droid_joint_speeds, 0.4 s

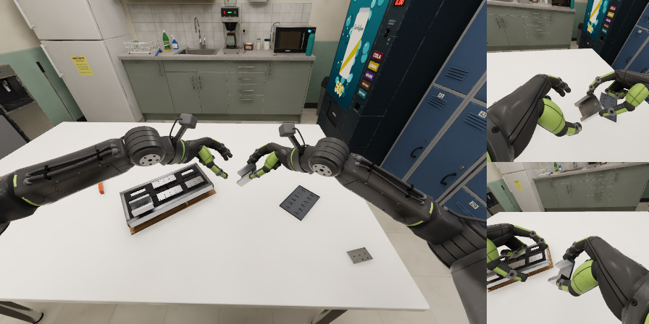R joints 62 39 -57 112 54 -59 82, 517 -18 224, 0 71 -71, 100 0 1, 43, tips 15 18 124, 24 73 125, 7 79 125, -10 43 56, -22 41 51. L joints 80 51 -76 113 65 -48 83, 515 63 238, 0 -68 -74, -100 1 0, 67, tips 15 -6 124, 24 -88 126, 6 -88 125, -10 -40 66, -21 -39 59. Torso joints 366. Base. Head 1 39. Camera 109 2 585, 77 2 -64, 2 -100 0

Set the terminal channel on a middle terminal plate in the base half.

[0.00, 0.00, 0.01, -0.01, 0.03, 0.02, -0.01, 0.70, 0.000, 0.000, 0.000, 0.000, 0.000, 0.000, 0.000, 0.000, 0.000, 0.000, 0.000, 0.000, 0.000, 0.000, 0.000, -0.07, -0.09, 0.00, -0.02, -0.13, 0.06, 0.14, 0.30, 0.000, 0.000, 0.000, 0.000, 0.000, 0.000, 0.000, 0.000, 0.000, 0.000, 0.000, 0.000, 0.000, 0.000, 0.000, 0.000, 0.000, 0.000, 0.000, 0.00, 0.00]
